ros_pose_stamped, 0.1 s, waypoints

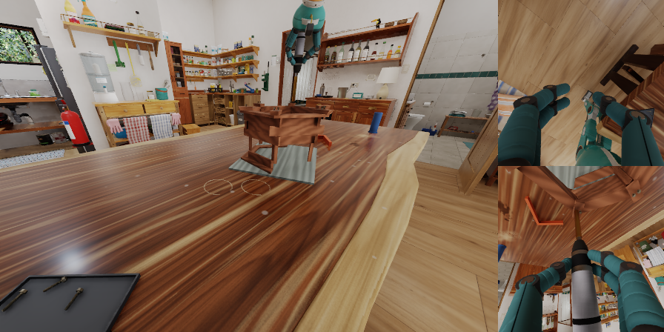R 541 -667 332, 44 -43 -79, 75 65 6, 20, tips 0 -19 145, 12 17 146, -12 18 146. L 419 524 291, 0 0 -100, 55 -83 0, 33, tips 0 26 146, 12 -24 147, -12 -24 146. Base. Head -44 25. Camera 168 -64 235, 65 -63 -42, -70 -72 0
right_pose: {position: {x: 0.5407, y: -0.6671, z: 0.3319}, orientation: {x: 0.402, y: 0.857, z: -0.108, w: 0.305}}
right_gripper: {position: 0.0201}
right_thumb: {thumb_x: 0.0000, thumb_y: -0.0193, thumb_z: 0.1446}
right_index: {index_x: 0.0115, index_y: 0.0174, index_z: 0.1465}
right_middle: {middle_x: -0.0115, middle_y: 0.0184, middle_z: 0.1461}
left_pose: {position: {x: 0.4188, y: 0.5243, z: 0.2907}, orientation: {x: 0.957, y: 0.289, z: -0.002, w: 0.001}}
left_gripper: {position: 0.0331}
left_thumb: {thumb_x: 0.0000, thumb_y: 0.0260, thumb_z: 0.1458}
left_index: {index_x: 0.0115, index_y: -0.0244, index_z: 0.1471}
left_middle: {middle_x: -0.0115, middle_y: -0.0241, middle_z: 0.1463}
base: {forward: 0.0000, left: 0.0000, turn_left: 0.000}
head: {pan: -0.769, tilt: 0.435}

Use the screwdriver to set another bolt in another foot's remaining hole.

right_pose: {position: {x: 0.5408, y: -0.6677, z: 0.3285}, orientation: {x: 0.404, y: 0.859, z: -0.105, w: 0.298}}
right_gripper: {position: 0.0058}
right_thumb: {thumb_x: 0.0000, thumb_y: 0.0061, thumb_z: 0.1329}
right_index: {index_x: 0.0115, index_y: 0.0003, index_z: 0.1403}
right_middle: {middle_x: -0.0115, middle_y: -0.0049, middle_z: 0.1358}
left_pose: {position: {x: 0.4191, y: 0.5240, z: 0.2909}, orientation: {x: 0.957, y: 0.289, z: -0.001, w: 0.002}}
left_thumb: {thumb_x: 0.0000, thumb_y: 0.0259, thumb_z: 0.1459}
left_index: {index_x: 0.0115, index_y: -0.0245, index_z: 0.1470}
left_middle: {middle_x: -0.0115, middle_y: -0.0240, middle_z: 0.1463}
base: {forward: 0.0001, left: -0.0001, turn_left: -0.001}
head: {pan: -0.763, tilt: 0.435}
